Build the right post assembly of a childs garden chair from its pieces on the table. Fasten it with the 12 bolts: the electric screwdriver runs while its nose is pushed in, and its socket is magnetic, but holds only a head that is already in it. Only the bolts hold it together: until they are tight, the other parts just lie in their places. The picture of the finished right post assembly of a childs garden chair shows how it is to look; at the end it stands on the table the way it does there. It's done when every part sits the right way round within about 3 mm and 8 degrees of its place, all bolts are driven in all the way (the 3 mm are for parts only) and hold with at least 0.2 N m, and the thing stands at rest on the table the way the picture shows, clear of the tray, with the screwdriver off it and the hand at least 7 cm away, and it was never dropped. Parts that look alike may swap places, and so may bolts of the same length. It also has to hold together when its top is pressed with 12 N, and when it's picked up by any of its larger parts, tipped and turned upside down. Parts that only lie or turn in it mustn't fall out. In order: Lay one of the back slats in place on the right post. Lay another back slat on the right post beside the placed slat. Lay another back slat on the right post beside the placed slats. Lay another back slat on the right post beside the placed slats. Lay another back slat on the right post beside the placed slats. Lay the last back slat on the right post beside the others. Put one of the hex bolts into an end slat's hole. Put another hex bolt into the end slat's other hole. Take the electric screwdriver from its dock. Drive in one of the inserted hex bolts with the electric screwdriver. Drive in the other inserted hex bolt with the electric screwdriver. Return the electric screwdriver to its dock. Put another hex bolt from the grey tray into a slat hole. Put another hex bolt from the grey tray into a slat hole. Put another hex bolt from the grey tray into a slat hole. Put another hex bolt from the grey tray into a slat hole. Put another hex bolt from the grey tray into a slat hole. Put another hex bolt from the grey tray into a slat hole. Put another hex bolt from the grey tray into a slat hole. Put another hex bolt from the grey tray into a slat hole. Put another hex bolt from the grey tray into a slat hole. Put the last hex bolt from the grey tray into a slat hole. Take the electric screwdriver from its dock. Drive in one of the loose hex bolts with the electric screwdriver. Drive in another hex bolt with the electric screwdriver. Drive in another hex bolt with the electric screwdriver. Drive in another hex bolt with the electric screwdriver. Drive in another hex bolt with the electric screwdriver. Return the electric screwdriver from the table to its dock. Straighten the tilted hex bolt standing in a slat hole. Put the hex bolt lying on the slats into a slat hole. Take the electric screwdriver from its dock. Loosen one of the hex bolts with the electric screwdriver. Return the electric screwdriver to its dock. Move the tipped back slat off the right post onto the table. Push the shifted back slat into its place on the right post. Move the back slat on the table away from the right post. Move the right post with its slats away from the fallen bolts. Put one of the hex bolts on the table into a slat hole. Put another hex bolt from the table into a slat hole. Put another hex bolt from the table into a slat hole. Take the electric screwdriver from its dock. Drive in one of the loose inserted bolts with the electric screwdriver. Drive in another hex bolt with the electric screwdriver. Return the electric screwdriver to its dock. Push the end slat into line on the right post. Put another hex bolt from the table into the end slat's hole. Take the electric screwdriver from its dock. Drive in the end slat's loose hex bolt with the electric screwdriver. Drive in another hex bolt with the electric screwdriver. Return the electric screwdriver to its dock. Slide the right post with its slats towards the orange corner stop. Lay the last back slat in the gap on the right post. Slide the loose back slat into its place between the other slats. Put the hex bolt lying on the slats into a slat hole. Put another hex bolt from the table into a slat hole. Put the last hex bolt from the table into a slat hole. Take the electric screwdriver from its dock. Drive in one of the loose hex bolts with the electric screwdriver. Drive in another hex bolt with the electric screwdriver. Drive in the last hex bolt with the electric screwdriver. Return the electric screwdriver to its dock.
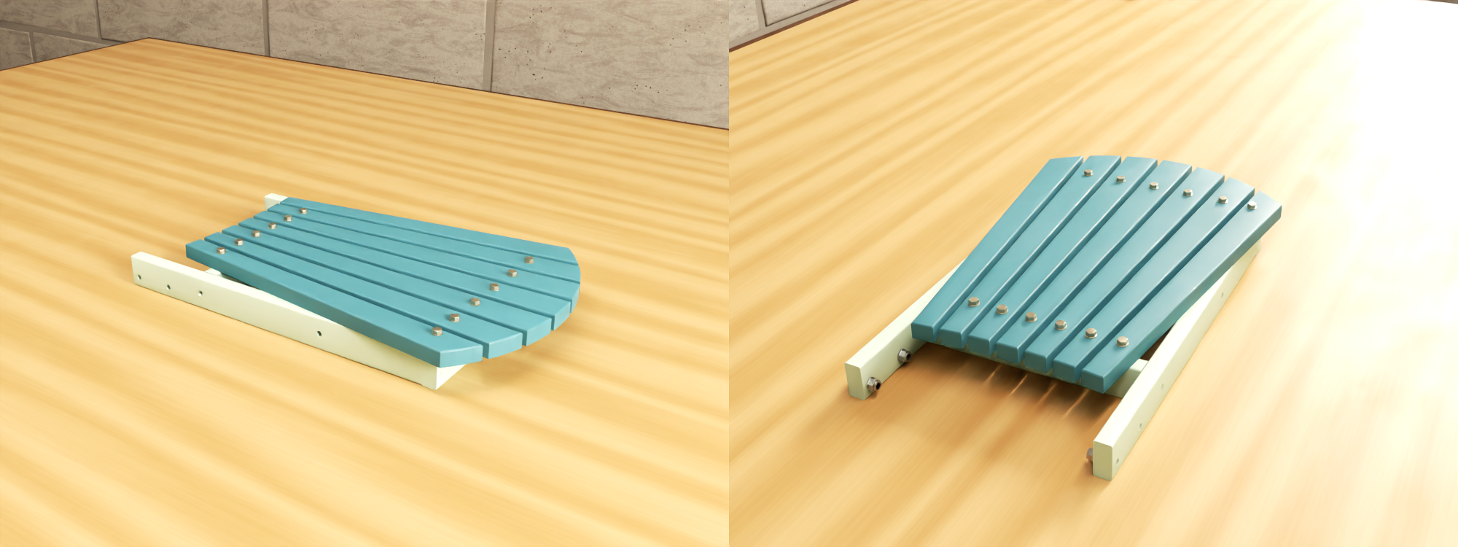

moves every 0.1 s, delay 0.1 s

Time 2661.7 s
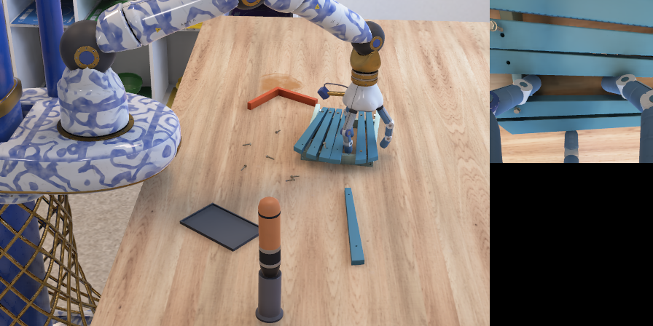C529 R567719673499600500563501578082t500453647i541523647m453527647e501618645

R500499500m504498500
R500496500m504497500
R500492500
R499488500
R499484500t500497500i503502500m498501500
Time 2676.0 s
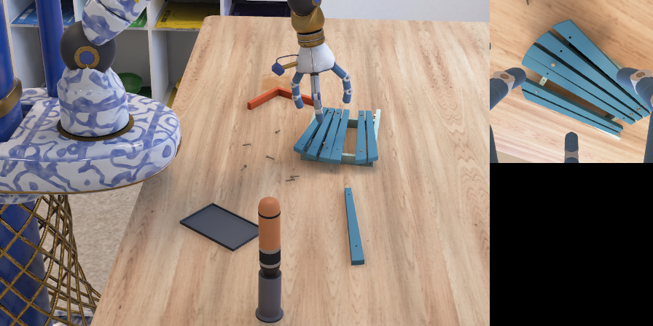C529 R543697671521597492507507600103t500439646i552530647m451529647e477583643

R483510485492479496500t500507500i489494500m506496500
R484510486494486497500t500507500i490494500m508495500
R486511487496492498500t500507500i496497500m505498500
R490511490t500508500i496497500m504498500
R494510494t500508500i496498500m503498500
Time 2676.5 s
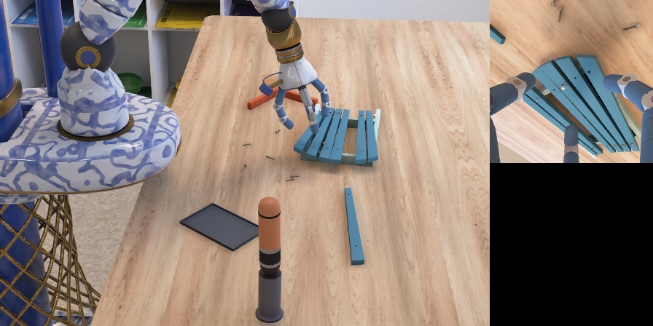C529 R536703664529595489485516598079t500450646i541523647m460523647e473580644

Rt500505500m503498500
R499501499t500501500i498499500m502499500
Rt500507499i490494498m510494498
Rt500514498i483490496m518490496
R500500500t500501500i501501500m499501500
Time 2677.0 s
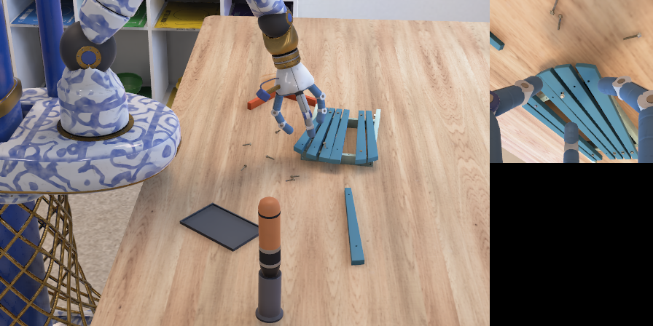C529 R535704663529595489485516598055t500461646i530517645m470517645e473580645

hold
Ri510506502
hold
hold
hold
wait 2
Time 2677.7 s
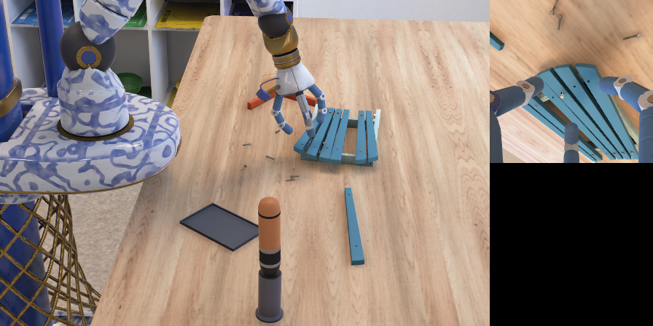C529 R535704663529595489485516598069t500457646i537522646m463521646e473580645

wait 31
R499504498
R498510497e506504499
R498514498
R499515498
R500513499
R500511500
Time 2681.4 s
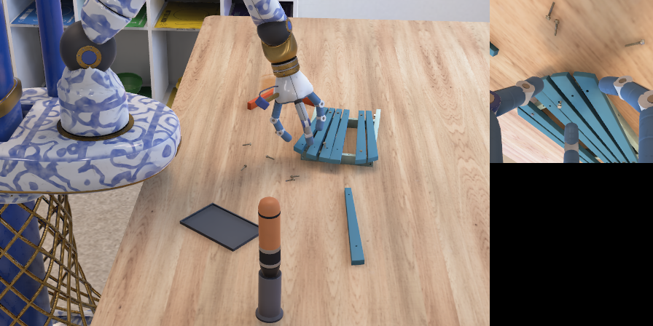C529 R535710662529595489485516598069t500457646i537522646m463521646e477584647

R500509500
R500507500
R500504500
hold
hold
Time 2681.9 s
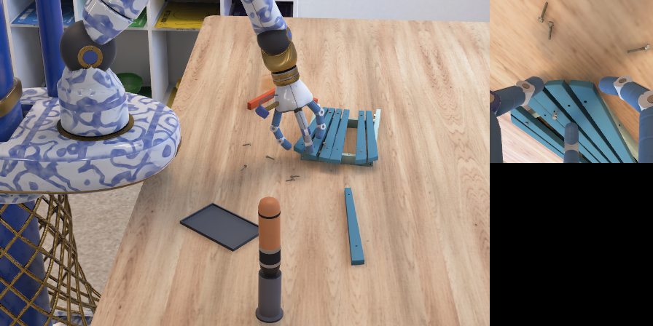C529 R535714662529595489485516598069t500457646i537522646m463521646e478585649

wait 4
R501500499
R503499499
hold
R502500500
hold
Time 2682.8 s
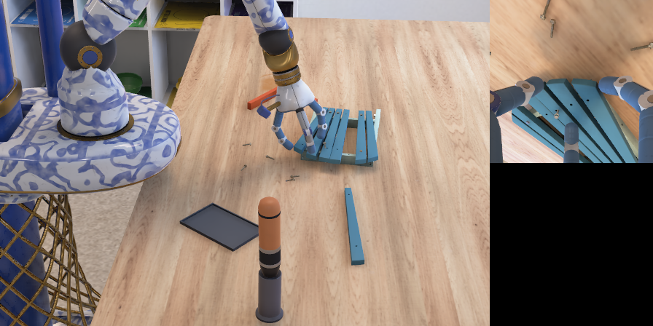C529 R535714662529595489485516598069t500457646i537522646m463521646e479585648

R501500500
R501499499
hold
hold
R501500500
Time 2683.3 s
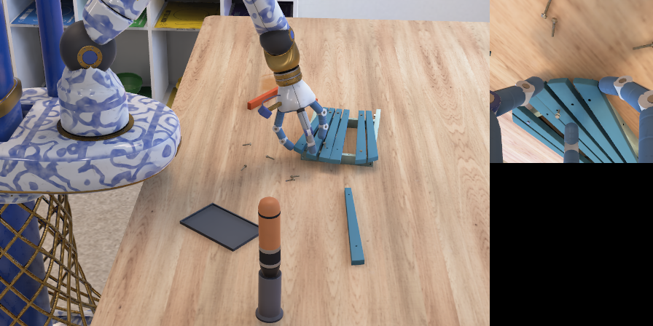C529 R536714662529595489485516598069t500457646i537522646m463521646e479586648

R502500500
R502500499
hold
R501500499
R502500500i499499500
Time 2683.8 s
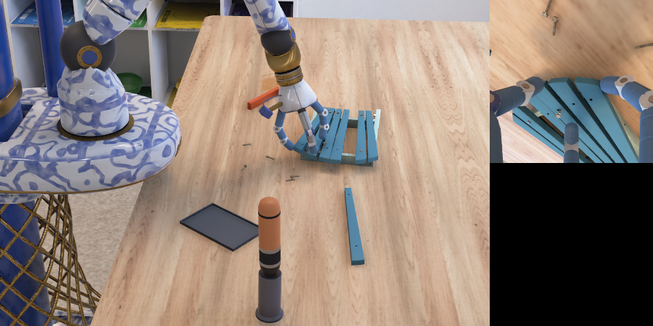C529 R537714661529595489485516598070t500457646i538522646m463521646e479586647

R502500500
R502500499
Ri497499500
R502500499
Ri496498500
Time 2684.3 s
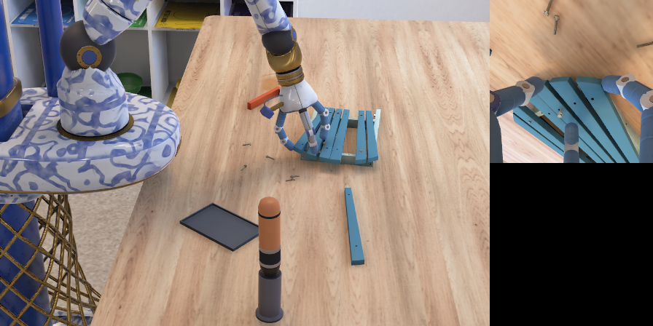C529 R537714661529595489485516598071t500457646i540523647m463521646e480586647

R502500500i495497500
R502500500
R500500500500500500500i494496500
Ri493496500
hold
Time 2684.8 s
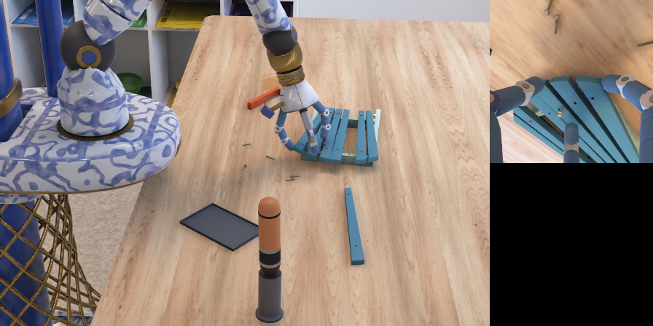C529 R537714661529595489485516598071t500457646i539522647m463521646e480586647

Ri493497499
hold
hold
Ri494498499
hold
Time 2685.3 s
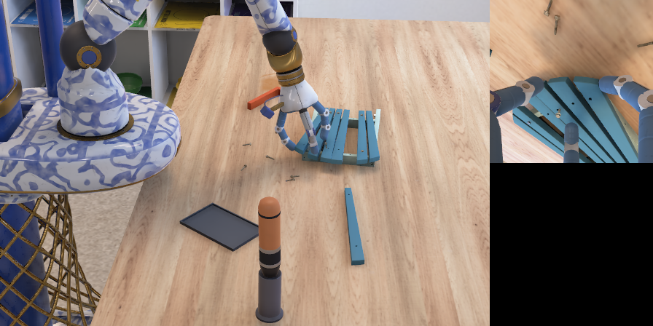C529 R537714661529595489485516598069t500457646i538521647m463521646e480586647

hold
hold
hold
hold
hold
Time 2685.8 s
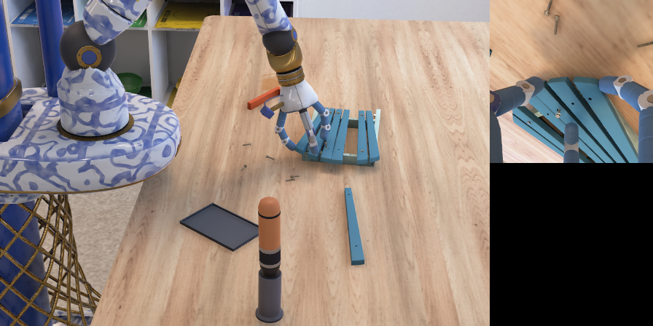C529 R537714661529595489485516598069t500457646i537521647m463521646e480586647

hold
hold
Ri494499499
hold
hold
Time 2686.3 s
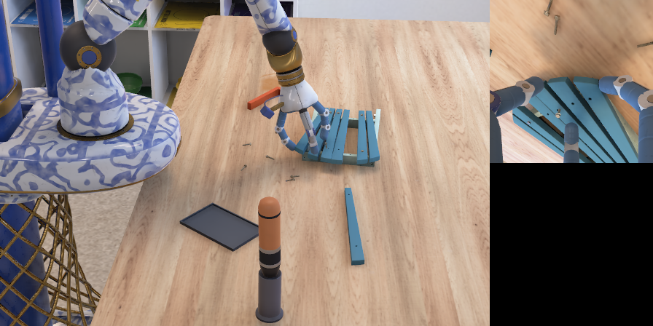C529 R537714661529595489485516598069t500457646i537521646m463521646e480586647

hold
hold
hold
hold
hold
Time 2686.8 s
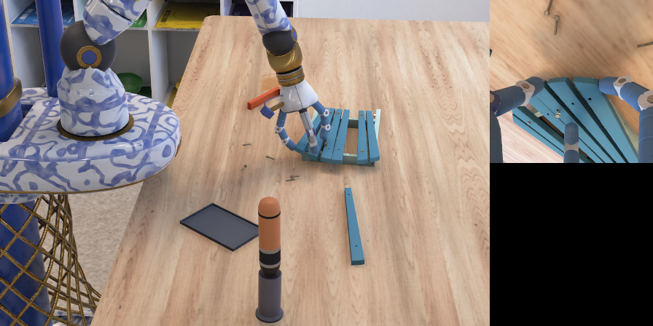C529 R537714661529595489485516598069t500457646i537521646m463521646e480586647

Ri495499500
hold
hold
hold
Ri496499499
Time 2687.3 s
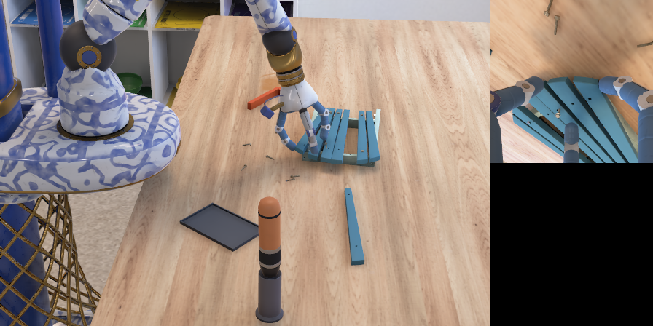C529 R537714661529595489485516598069t500457646i537521647m463521646e480586647

hold
hold
hold
hold
hold
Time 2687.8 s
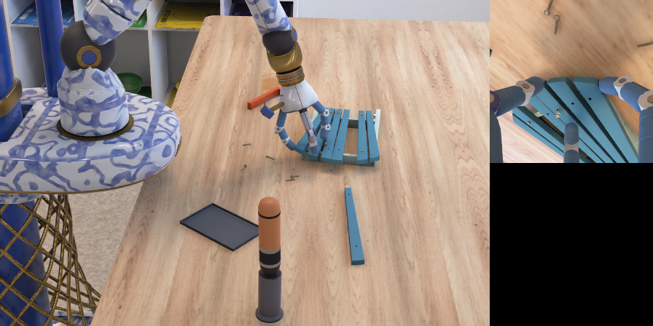C529 R537714661529595489485516598069t500457646i537521646m463521646e480586647

hold
hold
hold
hold
hold
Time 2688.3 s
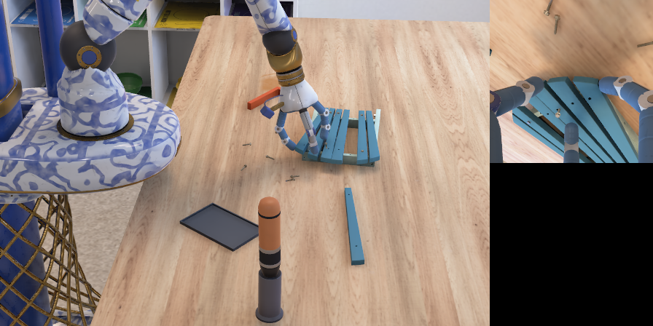C529 R537714661529595489485516598069t500457646i537521646m463521646e480586647

Ri497499500
hold
hold
hold
hold
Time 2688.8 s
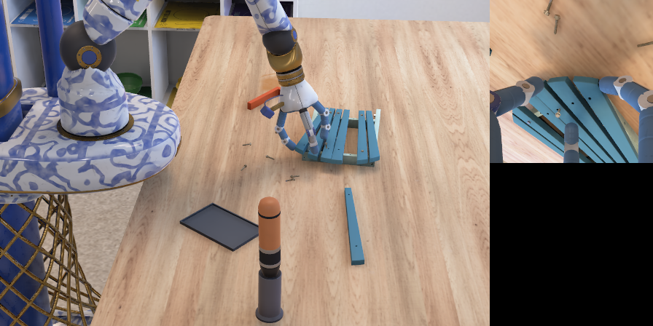C529 R537714661529595489485516598069t500457646i537522647m463521646e480586647

hold
hold
hold
hold
hold
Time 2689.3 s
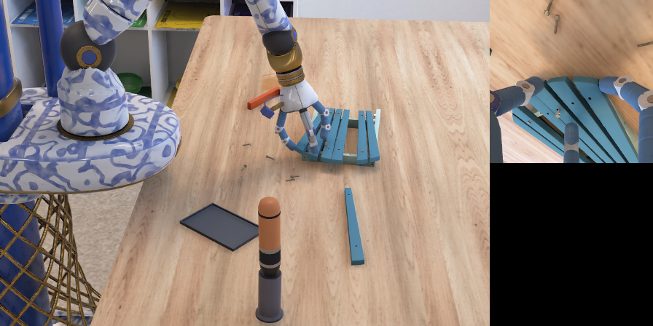C529 R537714661529595489485516598069t500457646i537521647m463521646e480586647

hold
hold
hold
hold
hold
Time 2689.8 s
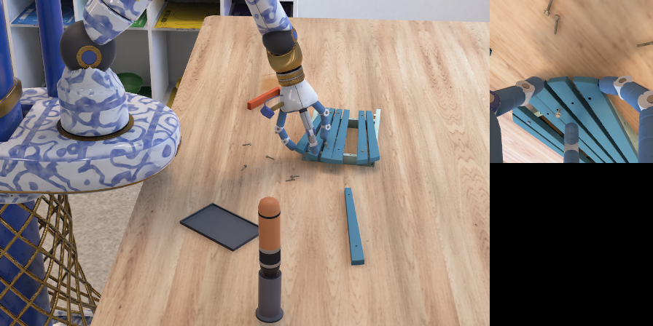C529 R537714661529595489485516598069t500457646i537521647m463521646e480586647

R498499500
R496498501
R496494501
R497489501i501500500
R498483500i502501500
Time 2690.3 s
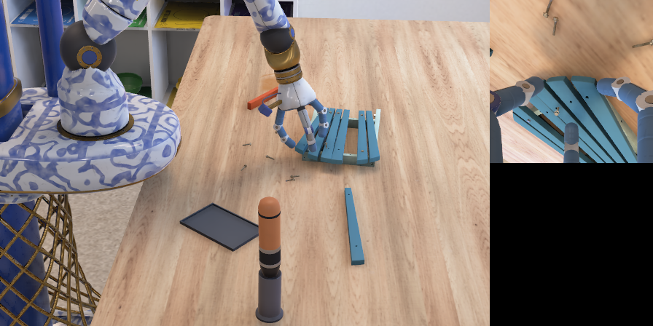C529 R536711662529595489485516598068t500457646i535521647m463521646e478584646

R501479501t500498500i505502500m497501500
R507482506503506501500t500492500i509505500m493504500
R513486512506514503500t500498500i503501500m497501500
R517488517508520505500t500494500i505503500m495503500
R519486520508523506500t500498500i502501500
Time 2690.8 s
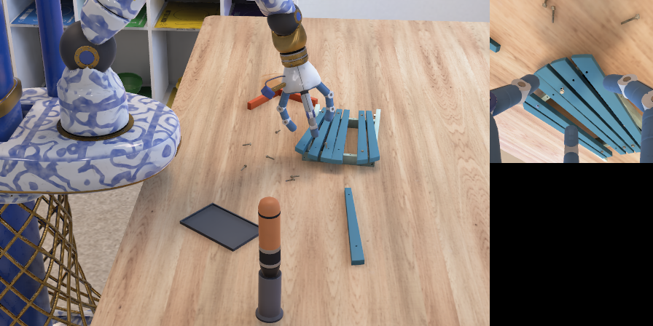C529 R539703665525596490498511599079t500453646i541524647m459523646e476582642

R520485522508525506500t500492500i507504500m493504500
R521484522508525506500t500488500i511506500m490506500
R520485522508525506500t500484500i514508500m486508500
R519486521507524506500t500485500i515509500m485509500
R518487519505522506500t500485501i516509500m484509500
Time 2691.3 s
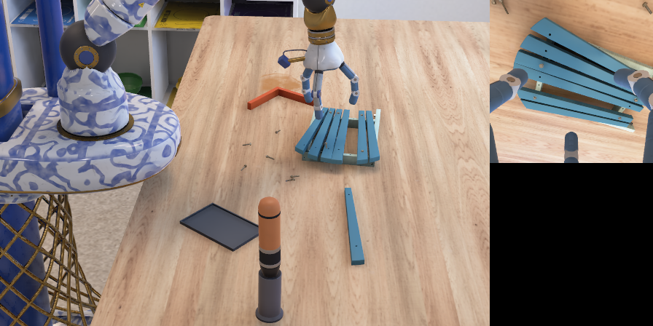C529 R549695678508600496544500590116t500434647i557533647m443533647e484590644

R516488517504519505500t500486501i514508500m486508500
R513490513503516504500t500492501
R510492510502512504500t500494500
R506496506501507502500t500496499
Rt500498499
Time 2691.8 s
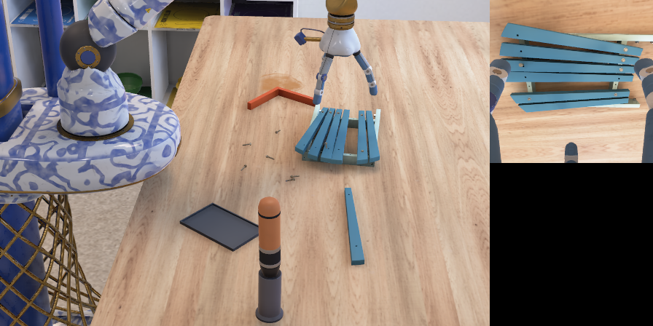C529 R555690685499600499566501575142t500418647i571541647m429541647e489597648

hold
hold
hold
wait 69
R496501500t500505500i496498500m504498500
R488504501500499500500
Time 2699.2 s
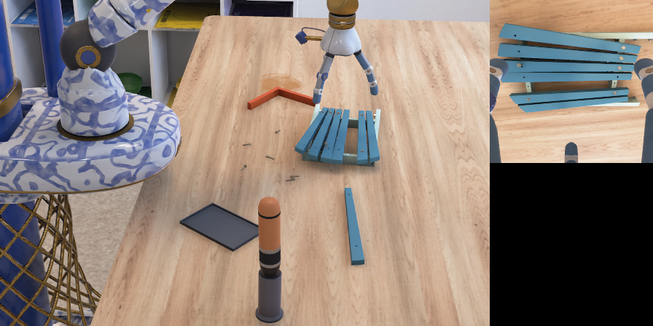C529 R554691685500600499566501575142t500419647i570540647m430540647e489596648

R478506501500498500500t500510500i492495500m508495500
R472508501500497500500t500505501i498499501m503499501
R465511501500497500500t500508502i489494503m511494503
R459514502500497501500t500516502i477487503m523487503
R455515502500496501500t500525502i465480501m535480501
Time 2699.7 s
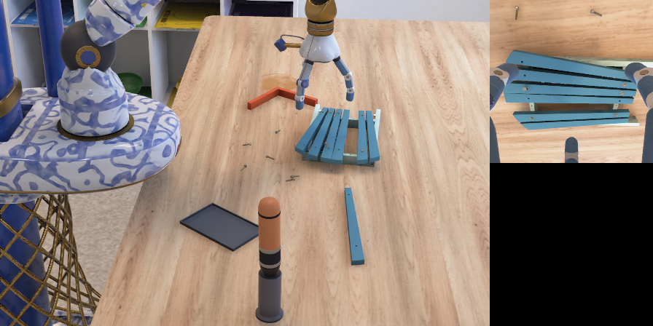C529 R539696685500600499563500578113t500434649i555532650m445532650e482588647

R455514502501496501500t500522500i471483498m529483498
R457513501501497501500t500518497i479488494m521487494
R461513501500497501500t500481497i526515497m474515497
R465513501500497500500
R469512501500497501500i528516499
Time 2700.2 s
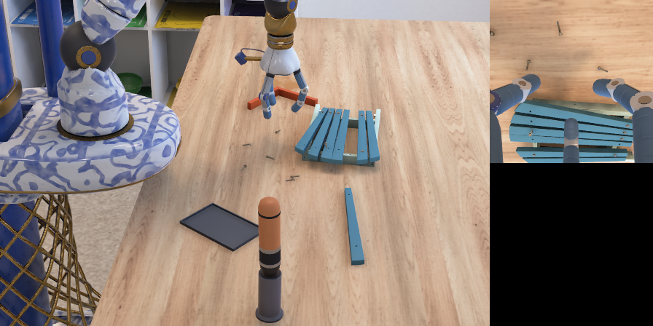C529 R519703685500600500558500582083t500445648i540523649m460523649e476583647

R474510501500498501500
R478511502
R483512501
R489512501
R495509500
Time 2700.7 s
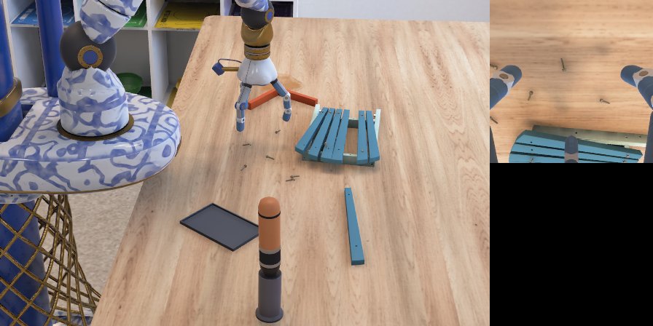C529 R507709685500600500556500583120t500432647i559534647m441534647e473581649

R498504500
hold
hold
R500500500
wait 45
Rt500502500
R500501500500499500500t500506500i497498500m504497500
R499503499500498500500t500507500i496498500m505497500
R499504499500497500500t500510500i492495500m509495500
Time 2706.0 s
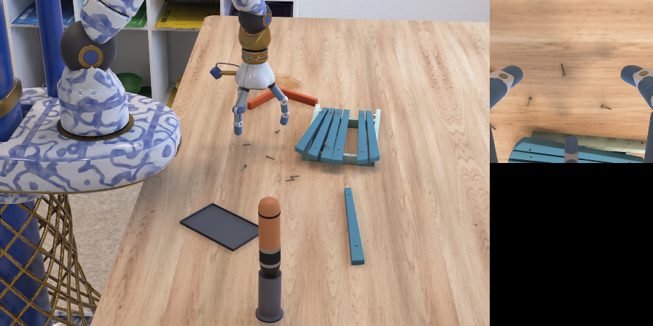C529 R506711685500600500556500583117t500434647i558534647m442534647e474582650

R498504499500497500500t500500501i499499500m502499500
R498505498500496500500t500504501i491494501m510494501
R498506498500496500500t500514500i479488499m521488499
R498506498500496500500t500518499i476486498m524486498
R498506499500496500500t500525495i471483492m529483492
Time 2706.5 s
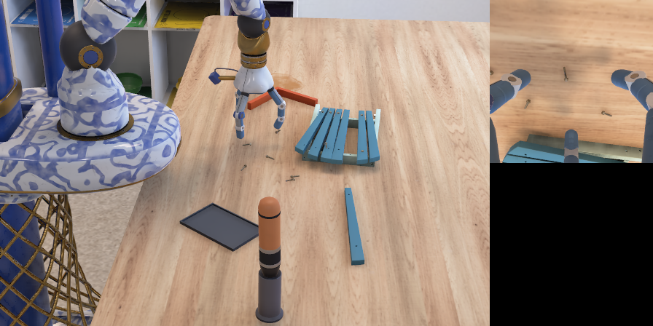C529 R505714684500600500550500587079t500449647i541523647m461523647e475583651

R498505498500496500500t500518496i482490494m518489494
R498505498500496500500t500522493i479488491m520489489
R498505498500497500500t500510496i492496496m507496494
R499505499500497500500t500492499i504503492m495503493
R499504499500497500500t500486498i507504494m492504496
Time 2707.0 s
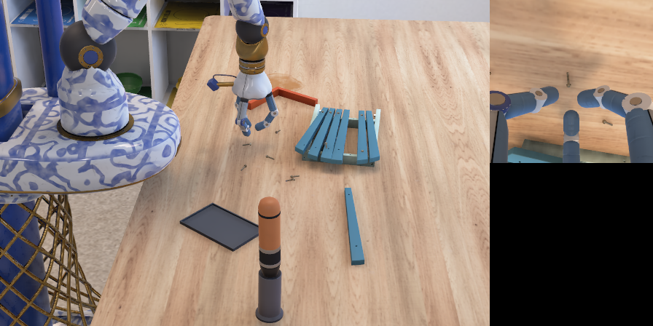C529 R504717683499600500544500590018t500477640i513507638m488507635e477585651

R499504499500497500500t500493494i505503496m494503498
R498504499500497500500t500506492i497498500m503498500
R499504499t500511494i496498500m504498500
R499503499500498499500t500510497i496497500m505498500
R499503499500498499500t500508499i495497500m505498500
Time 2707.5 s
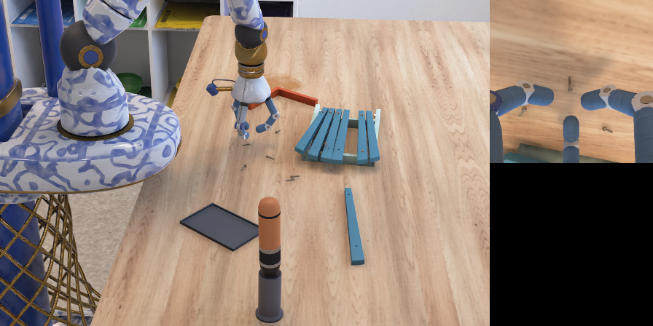C529 R504719683499600500540500592025t500475633i516509633m484509633e478586652

R499502499500498500500t500510500m504498500
Rt500501499i497498498m503498498
Rt500505496i490494493m510494493
Rt500510493i484491488m516491488
Rt500513492i483490486m517490486
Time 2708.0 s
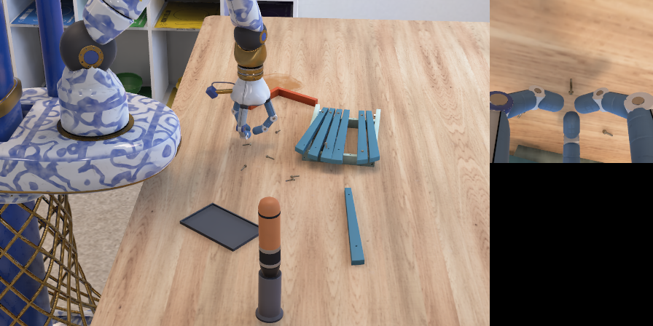C529 R504720682500600500538500593005t500484630i507504629m493504629e478586652

Rt500509496i488494491m512494491
Ri489496492m511496492
Rt500498505i505506505m495505505
Rt500498504
hold
hold
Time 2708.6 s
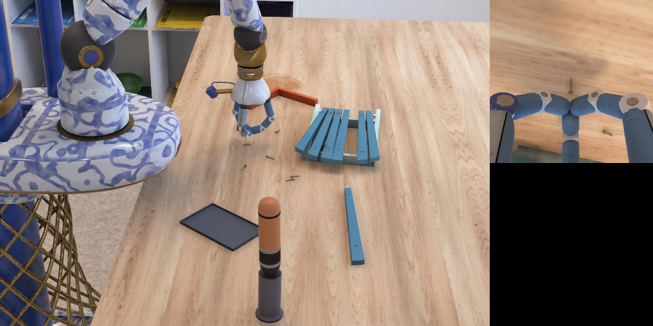C529 R504720682500600500538500593006t500488632i509505632m491505632e478586652

hold
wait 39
R500501500
R500506500
R499510500
R499512500
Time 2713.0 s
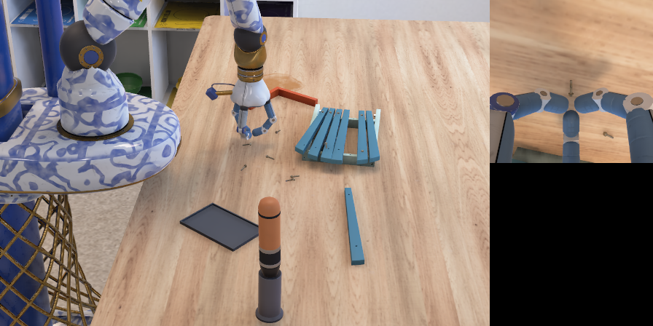C529 R504722682500600500538500593008t500488632i511506633m489506633e479587653

R500511500
R500509500
R500507500
hold
hold
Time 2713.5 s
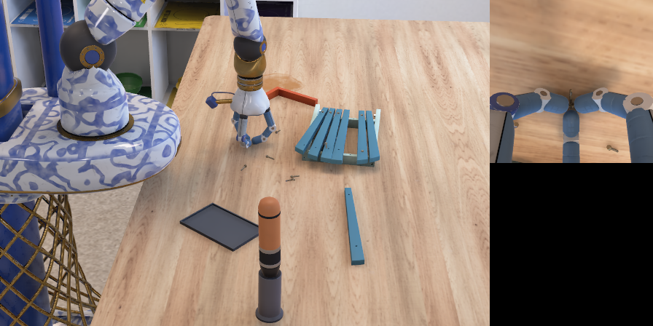C529 R503726682500600500538500593008t500488632i511506633m489506633e481590655

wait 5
R500500500
R500501500
hold
R500501500
hold
R500501500
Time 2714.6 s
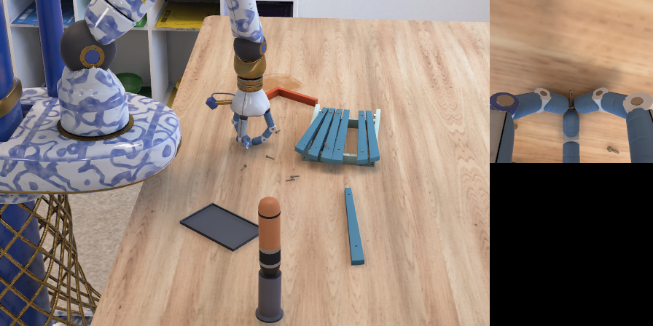C529 R503727682500600500538500593008t500488632i511506633m489506633e481590655

hold
R500501500
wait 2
R500500500
R500501500
hold
R500500500
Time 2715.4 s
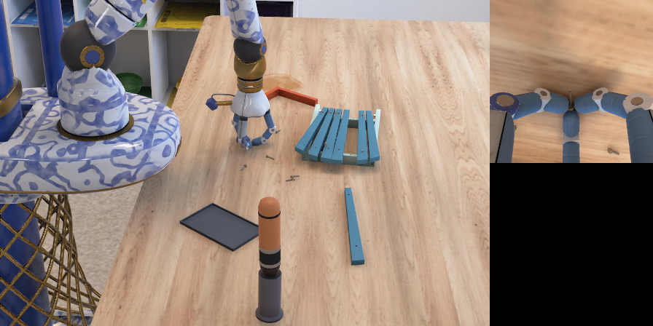C529 R504727683500600500538500593009t500488632i511506633m489506632e482591656

hold
hold
hold
Rm499501500
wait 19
Ri501500500
hold
R499500499499501500500t500505500i496498500m504498500
hold
Rt500505500i496498500m504498500
Rt500505500i500499500m500499500
Rt500501499i498499498m502498498
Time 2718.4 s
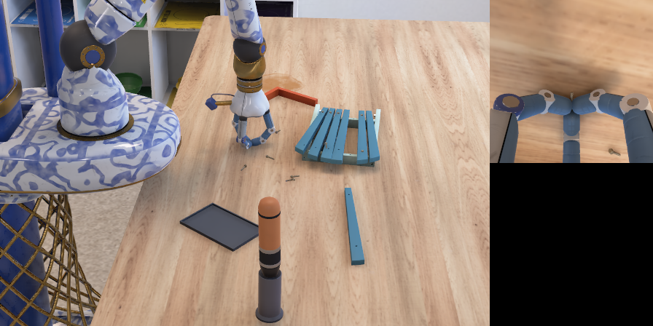C529 R503727682500600499539501592002t500492633i508505633m492505633e481591656

Rt500502497i495497496m505497496
hold
Rt500503498i495497497
hold
hold
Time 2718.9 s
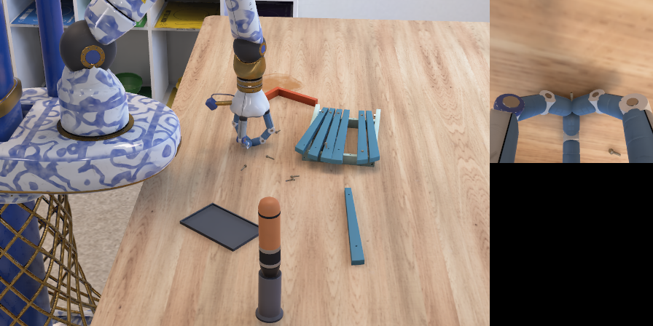C529 R503727682500600499538501592001t500493632i507504632m492505632e481591656

hold
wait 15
R500500500
R500494500
R501486499
R501477497i495497497m505498498
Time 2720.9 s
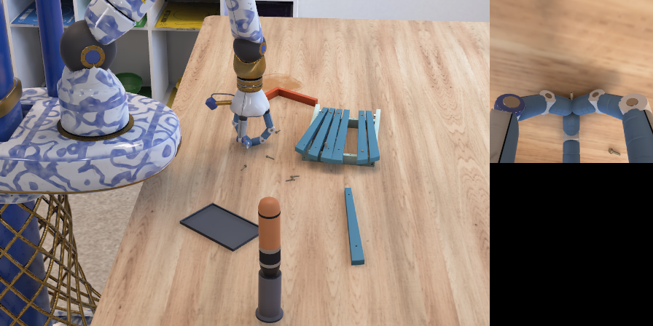C529 R503726682500600499539501592001t500493632i507504632m492504632e480589655

R501470495t500504497i494497496m506498497
R501465489
R502464481
R503471468500505501500
R504480457500511501500
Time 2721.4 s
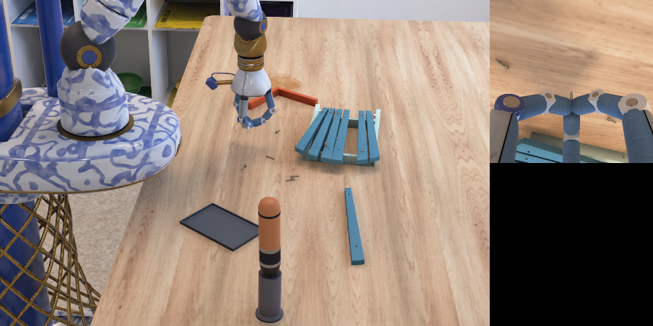C529 R504709676500600499539501592000t500493632i507504633m493505632e471578643

R506488451500515500500
R506493449500516500500
R506495448500517501500m505497497
R506495448500517501500
R506495448500516500500
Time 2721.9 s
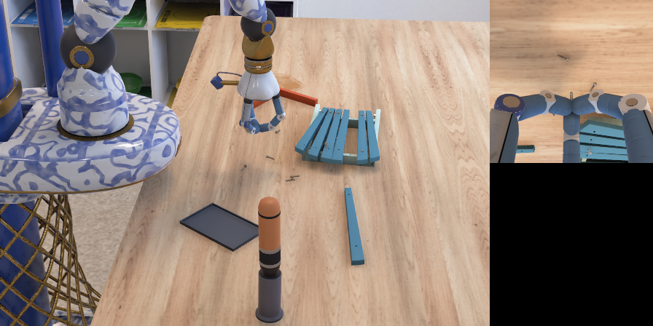C529 R509704651499600500563501578000t500493632i507504633m493504632e466574630

R506495448499516500500
R505495448499517500500
R505496449499517500500
R505496449499516500500
R504496450500516500500
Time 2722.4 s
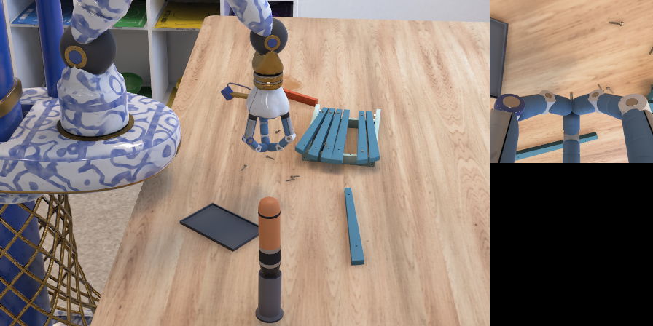C529 R513702624499600500583501556000t500493632i507504633m493504632e464574620

R505496454500515500500
R505496459499514500500
R505497464499512500500i494496495m505498497
R503497467499511500500
R503497470499509500500
